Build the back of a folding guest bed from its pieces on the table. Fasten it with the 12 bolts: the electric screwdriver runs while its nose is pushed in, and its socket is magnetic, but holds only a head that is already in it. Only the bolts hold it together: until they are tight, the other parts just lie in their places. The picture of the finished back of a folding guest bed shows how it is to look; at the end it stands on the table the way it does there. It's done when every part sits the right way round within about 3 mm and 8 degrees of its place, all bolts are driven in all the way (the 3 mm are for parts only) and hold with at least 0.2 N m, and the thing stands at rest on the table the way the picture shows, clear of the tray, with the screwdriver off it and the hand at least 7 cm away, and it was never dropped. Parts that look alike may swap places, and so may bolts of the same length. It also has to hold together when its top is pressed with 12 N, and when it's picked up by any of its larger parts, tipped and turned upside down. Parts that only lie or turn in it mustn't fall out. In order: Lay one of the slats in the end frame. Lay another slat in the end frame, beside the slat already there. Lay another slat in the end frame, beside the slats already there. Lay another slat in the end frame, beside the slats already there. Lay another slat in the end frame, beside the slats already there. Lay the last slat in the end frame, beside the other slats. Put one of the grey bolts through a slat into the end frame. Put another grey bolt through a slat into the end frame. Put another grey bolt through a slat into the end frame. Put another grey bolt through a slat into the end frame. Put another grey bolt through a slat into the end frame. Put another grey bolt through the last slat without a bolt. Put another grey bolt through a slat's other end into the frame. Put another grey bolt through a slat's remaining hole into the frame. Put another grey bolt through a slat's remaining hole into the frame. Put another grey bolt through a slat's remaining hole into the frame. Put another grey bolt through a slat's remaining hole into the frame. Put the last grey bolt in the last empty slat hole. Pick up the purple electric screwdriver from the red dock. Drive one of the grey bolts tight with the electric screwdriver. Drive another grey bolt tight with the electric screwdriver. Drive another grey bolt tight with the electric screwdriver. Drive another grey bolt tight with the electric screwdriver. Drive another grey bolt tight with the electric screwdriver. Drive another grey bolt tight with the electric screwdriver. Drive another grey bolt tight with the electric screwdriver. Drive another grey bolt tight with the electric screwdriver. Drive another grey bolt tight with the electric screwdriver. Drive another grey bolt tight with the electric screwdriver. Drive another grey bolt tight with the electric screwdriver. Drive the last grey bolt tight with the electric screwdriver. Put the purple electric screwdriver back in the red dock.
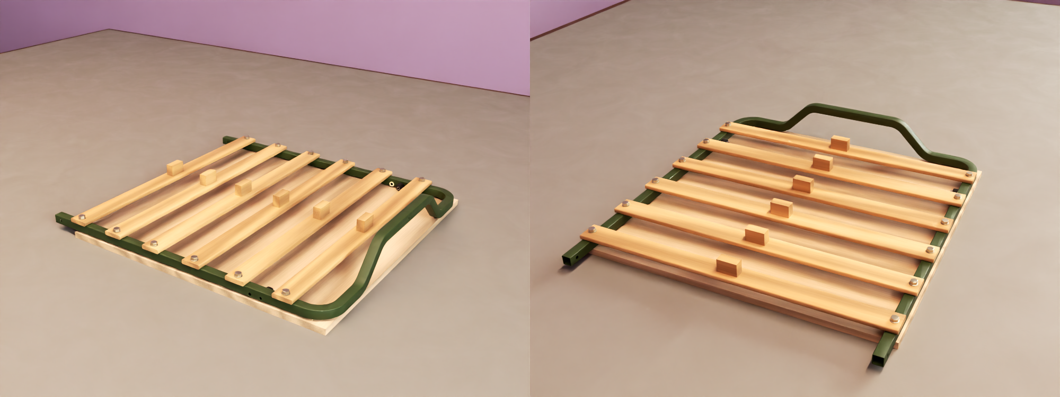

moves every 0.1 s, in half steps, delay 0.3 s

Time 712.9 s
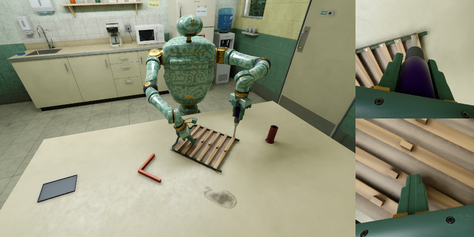C534 R519667440551586506511501401000e455607498 L579633450501600500547500412036e623579506

L502508500
hold
hold
L500506500
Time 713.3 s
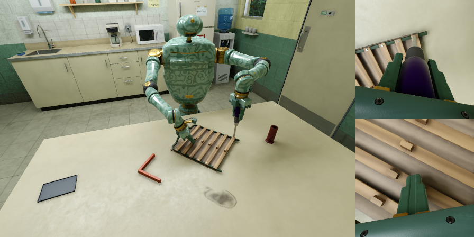C534 R519667440551586506511501401000e455607498 L579633450501600500547500411036e623579506

hold
hold
hold
hold
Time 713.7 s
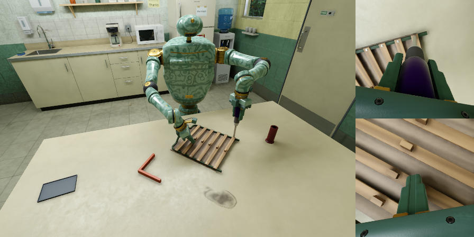C534 R519667440551586506511501401000e455607498 L579633450501600500547500412036e623579506

L502508500
hold
hold
hold
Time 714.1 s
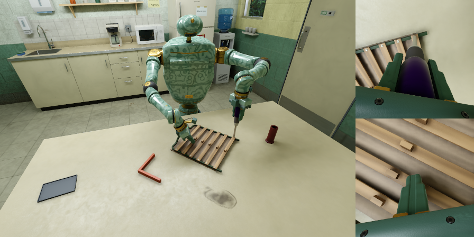C534 R519667440551586506511501401000e455607498 L579633450501600500547500411036e623579506

hold
hold
hold
hold
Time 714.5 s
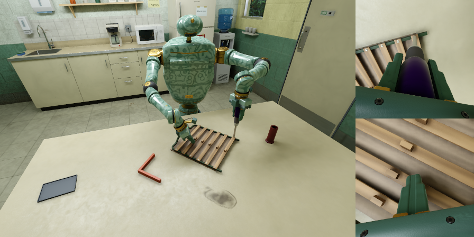C534 R519667440551586506511501401000e455607498 L579633450501600500547500411036e623579506

hold
hold
hold
L500508500
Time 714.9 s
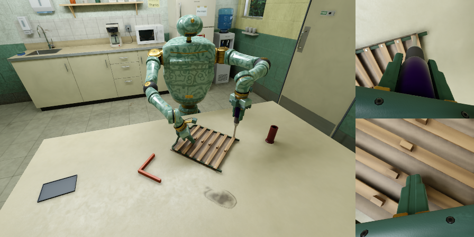C534 R519667440551586506511501401000e455607498 L579633450501600500547500411036e623579506

hold
hold
hold
hold
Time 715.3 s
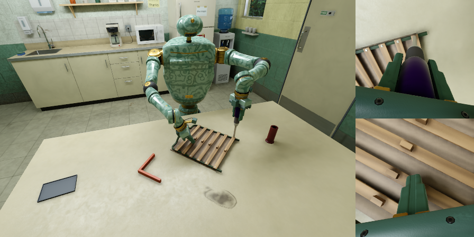C534 R519667440551586506511501401000e455607498 L579633450501600500547500412036e623579506

hold
L502508500
hold
hold
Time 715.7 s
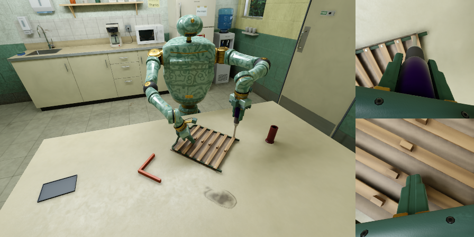C534 R519667440551586506511501401000e455607498 L579633450501600500547500412036e623579506

hold
L500508500
hold
hold
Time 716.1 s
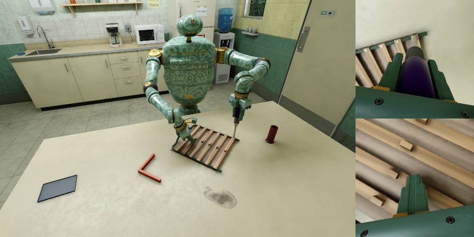C534 R519667440551586506511501401000e455607498 L579633450501600500547500411036e623579506

hold
hold
L502508500
L502506500
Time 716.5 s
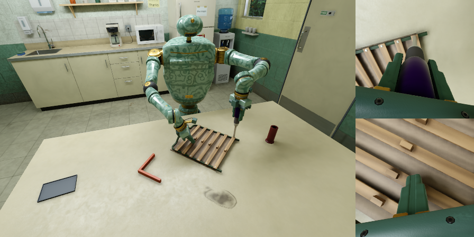C534 R519667440551586506511501401000e455607498 L579634450501600500547499412037e623580506

Le498520502
hold
L502502500
L502492500
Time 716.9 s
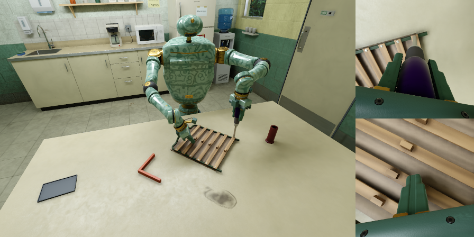C534 R519667440551586506511501401000e455607498 L579634450501600500547500412037e623581506

L502472500
R498510502 L506446499
R498502502 L518432496500496500500
R495492503 L536436494500492500500
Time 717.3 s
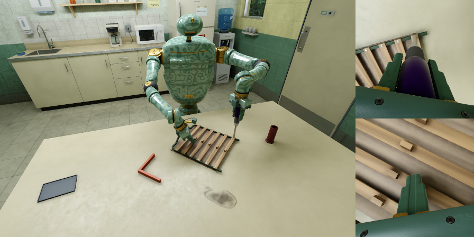C534 R519667440551586507511501401000e455606498 L579631450501600500547500411037e623580507

R486476501 L561444496500488500500
R473462498 L582454498500482500500
R450464497 L593462495500480500500
R432470497 L597468492500480500500
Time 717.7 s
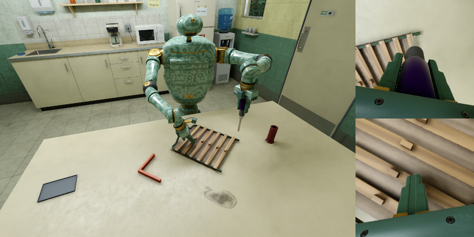C534 R517665440550586507511501401000e453605498 L587618449501600500551500414037e626573509

R424472509499498504500 L594468491500480498500
R424470528498496509500 L592466491500480498500
R430468551497492515500 L593468493500480500500
R434468570497490521500 L589474494500480500500
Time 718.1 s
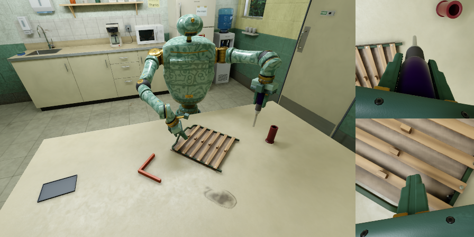C534 R504658440549587506511501401000e440602499 L608611447500600501564500423037e631570514

R436468578497488523500 L573484496500484498500
R435466576497488523500 L551492499500490498500
R436466578497488523500e435470531 L527498500500494498500
R434462579497490523500 L508500500
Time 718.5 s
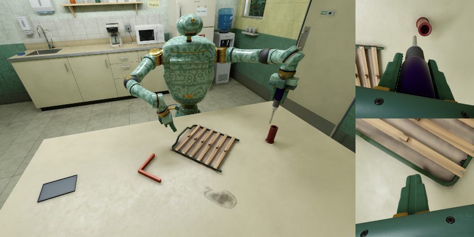C534 R489651453536593505517499402000e421596505 L627605445500600501575501433037e632567515

R432458579497490523500 L500500500
R432458579497488523500
R433460575497488523500
R437464568497490523500
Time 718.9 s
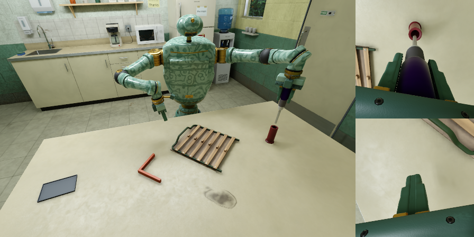C534 R474642470519598504525499403000e406589513 L631606445501600501576500435037e632568515

R451472554498492517500
R468480538501494512500
R484490520
R495496505
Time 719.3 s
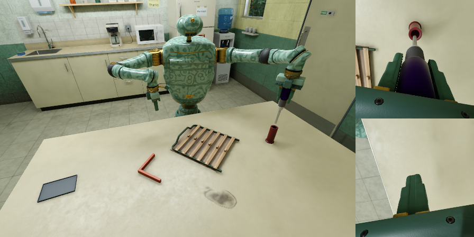C534 R461635485504600501532500405000e397581521 L631606445501600501576500435037e632568515

hold
hold
hold
R500500502498500500500
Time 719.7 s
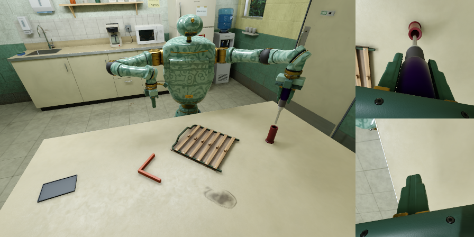C534 R459634487501600502533502406000e396579522 L631606445501600501576500435037e632568515

hold
hold
hold
hold
L500500502
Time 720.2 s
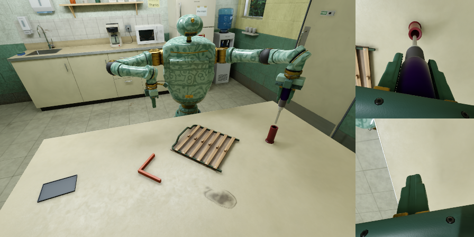C534 R459634487500600501533501406000e396580522 L631606445501600501576500435037e632568515

L501508504
L501520506
L504538507
L503554505
L501560504
L499558504
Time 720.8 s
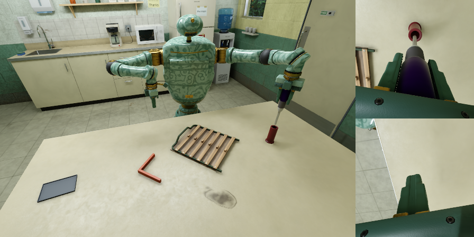C534 R459634487500600501533501406000e396580522 L631610445501600501576500435037e634571516

L501554504
L502548502
L500536500498500500500
L498524500
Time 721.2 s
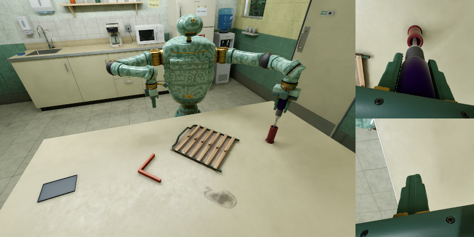C534 R459634487500600501533501406000e396580522 L632624446501600501576500435037e636577518

L498512502
L498504502
hold
hold
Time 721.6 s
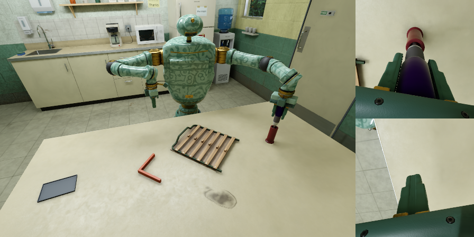C534 R459634487500600501533501406000e396580522 L631632446500600501576500435037e636581518

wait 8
L500500500
L502506500
L502508500
L500508502
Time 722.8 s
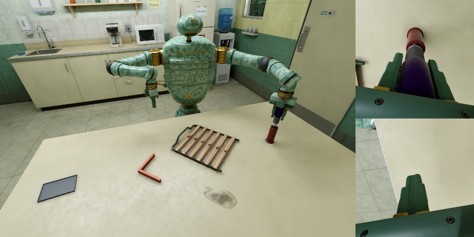C534 R459634487500600501533501406000e396580522 L631632446500600501576500435037e636581518

L500506500
L500506500
L500508500
L500508502
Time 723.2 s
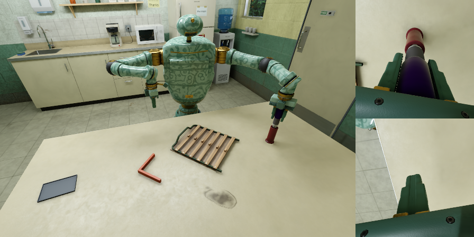C534 R459634487500600501533501406000e396580522 L632635446500600501576500435037e636582518

hold
hold
L500496502
hold
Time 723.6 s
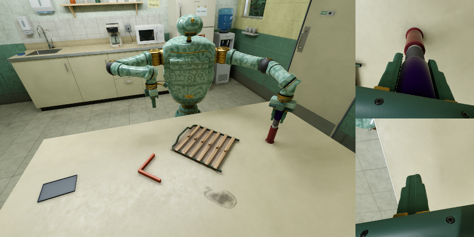C534 R459634487500600501533501406000e396580522 L632637445500600500576500435037e636583518

hold
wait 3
L501498504500500498525
hold
L501500504502500500500
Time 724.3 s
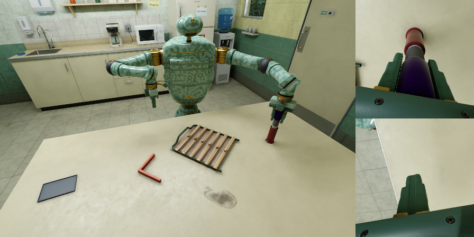C534 R459634487500600501533501406000e396580522 L632637445500600500576500435037e636583518

hold
hold
hold
L500492500
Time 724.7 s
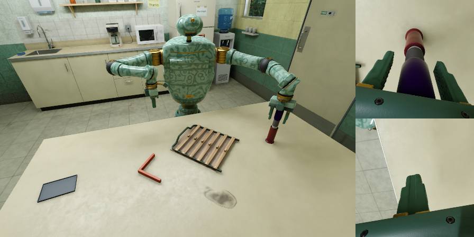C534 R459634487500600501533501406000e396580522 L632637446501600501576500435062e636583518

L500482500
L500464500
L498442502
L497426503
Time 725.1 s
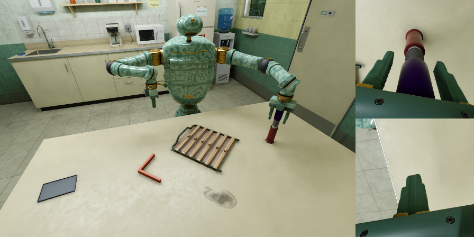C534 R459634487500600501533501406000e396580522 L632636445501600501576500435062e636582518

L498418500
L500420500
L500426502
L502438502
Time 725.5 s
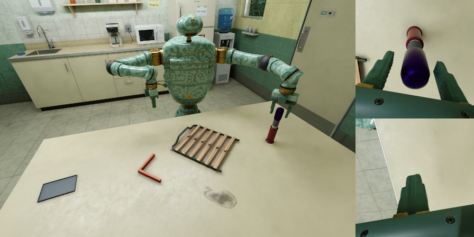C534 R459634487500600501533501406000e396580522 L632622446501600501576500435062e635576517

L502460502
L500480502
L500492500
hold
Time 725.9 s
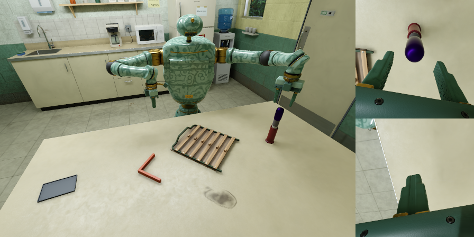C534 R459634487500600501533501406000e396580522 L632607446501600501576500435062e634569516

hold
hold
hold
hold
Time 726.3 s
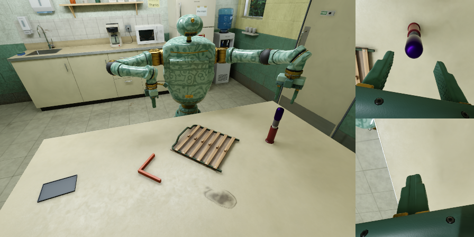C534 R459634487500600501533501406000e396580522 L632606445501600501576500435062e633569516

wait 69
R500498502500500500540
R500498502500500500540
R500500500500500500540
R500500500500500500521
hold
hold
hold
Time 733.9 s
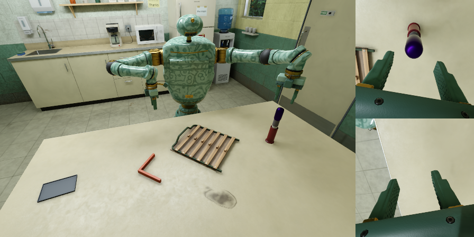C534 R459634487500600501533501406060e396580522 L632606445501600501576500435062e633569516

hold
hold
hold
hold
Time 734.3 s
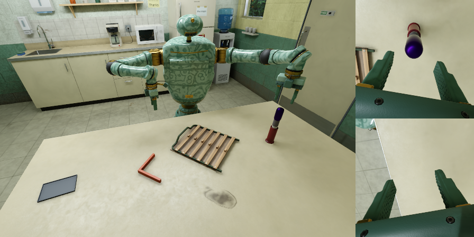C534 R459634487500600502533501406060e396580522 L632606445501600501576500435062e633569516

hold
hold
hold
hold
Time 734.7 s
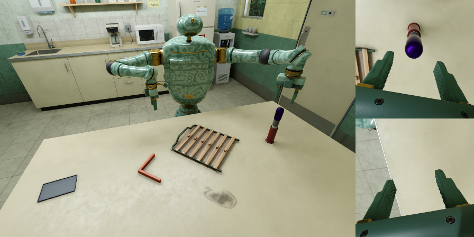C534 R459634487500600502533501406060e396580522 L632606445501600501576500435062e633569516

done
